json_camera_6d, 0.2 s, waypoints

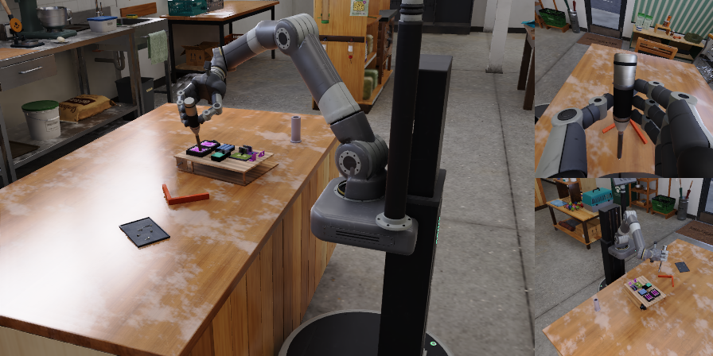R -228 -194 1679, -29 76 -58, -96 -21 21, 28, tips 0 -28 176, 30 23 178, 0 23 178, -30 23 178. Base. Camera 751, -2 -92 -39
{"arm": {"position": [-0.228, -0.194, 1.679], "rotation": [-0.036, -0.620, -0.784, -0.955, -0.210, 0.210], "gripper": 0.028, "thumb": [0.000, -0.028, 0.176], "index": [0.030, 0.023, 0.178], "middle": [0.000, 0.023, 0.178], "ring": [-0.030, 0.023, 0.178]}, "base": [0.000, 0.000, 0.000]}

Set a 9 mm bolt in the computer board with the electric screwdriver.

{"arm": {"position": [-0.213, -0.214, 1.718], "rotation": [-0.091, -0.689, -0.719, -0.908, -0.239, 0.345], "gripper": 0.013, "thumb": [0.000, -0.002, 0.166], "index": [0.030, 0.010, 0.173], "middle": [0.000, 0.010, 0.173], "ring": [-0.030, 0.008, 0.172]}, "base": [0.000, 0.000, 0.000]}
